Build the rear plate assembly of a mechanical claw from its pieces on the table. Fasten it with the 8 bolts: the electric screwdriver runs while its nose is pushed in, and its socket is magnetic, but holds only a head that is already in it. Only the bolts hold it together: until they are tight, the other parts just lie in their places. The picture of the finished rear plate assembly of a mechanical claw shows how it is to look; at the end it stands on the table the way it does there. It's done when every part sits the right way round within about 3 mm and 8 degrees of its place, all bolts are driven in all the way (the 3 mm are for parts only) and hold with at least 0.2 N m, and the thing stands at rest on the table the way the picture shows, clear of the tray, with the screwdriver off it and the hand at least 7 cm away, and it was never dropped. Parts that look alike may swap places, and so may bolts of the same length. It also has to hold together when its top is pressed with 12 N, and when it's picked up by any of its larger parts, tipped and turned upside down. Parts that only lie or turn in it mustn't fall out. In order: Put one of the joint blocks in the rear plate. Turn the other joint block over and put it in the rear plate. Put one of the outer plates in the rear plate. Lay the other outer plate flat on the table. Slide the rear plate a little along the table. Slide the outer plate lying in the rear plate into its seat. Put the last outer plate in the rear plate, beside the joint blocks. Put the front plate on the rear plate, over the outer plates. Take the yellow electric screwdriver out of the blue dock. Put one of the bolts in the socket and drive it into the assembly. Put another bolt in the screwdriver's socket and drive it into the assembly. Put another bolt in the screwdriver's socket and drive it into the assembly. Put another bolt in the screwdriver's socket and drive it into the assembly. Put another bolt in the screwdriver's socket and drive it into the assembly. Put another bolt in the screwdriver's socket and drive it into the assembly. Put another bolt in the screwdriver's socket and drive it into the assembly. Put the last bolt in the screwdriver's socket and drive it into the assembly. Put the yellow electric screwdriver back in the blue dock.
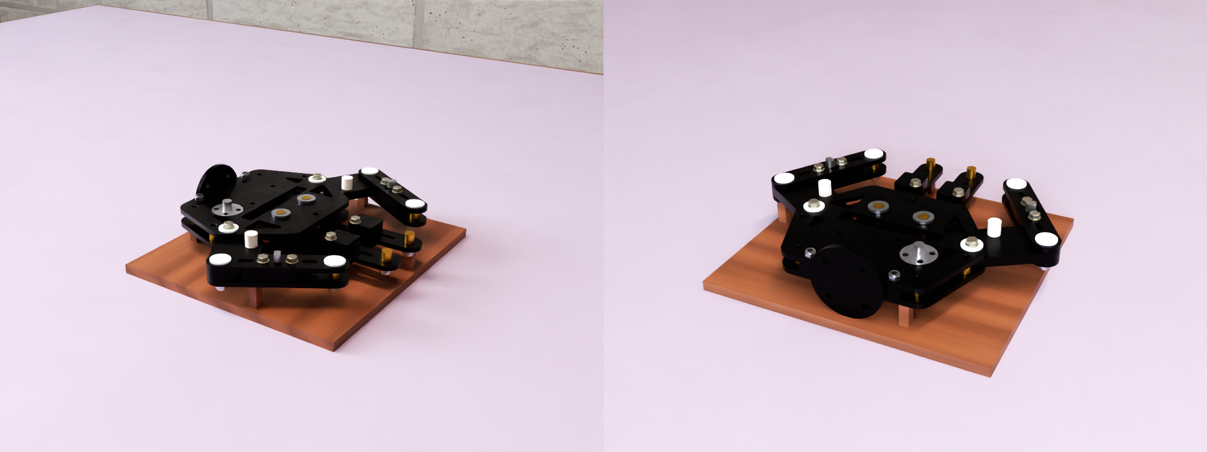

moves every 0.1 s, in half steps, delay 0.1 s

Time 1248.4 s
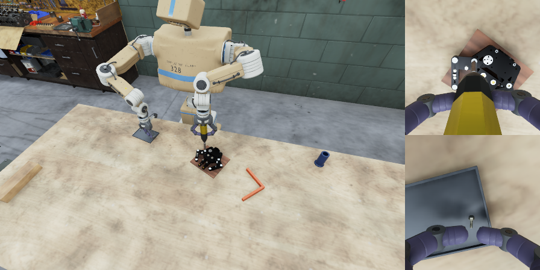C547 R409722457501600501571500430007t500487630i500512631e370628484 L493686421499600499600501496028t500524630i500479630e543596434

hold
L502498503
L502498503
Li500523487
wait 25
L501496502
L501494502
L502492503
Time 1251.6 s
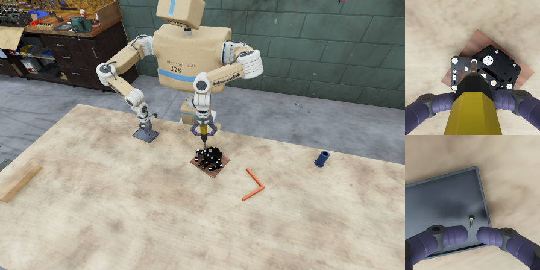C547 R409722457501600501571500430007t500487630i500512631e370628484 L493687422499600499600501496028t500524630i500479630e543596434

hold
hold
hold
L500498503
L502500503
L502500503
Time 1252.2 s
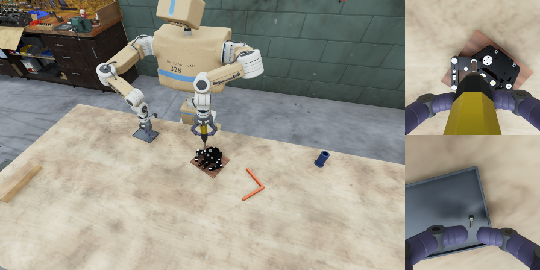C547 R409722457501600501571500430007t500487630i500512631e370628484 L493687422499600499600501496028t500523630i500479630e543596434

hold
L501500502
hold
Lt500483490
hold
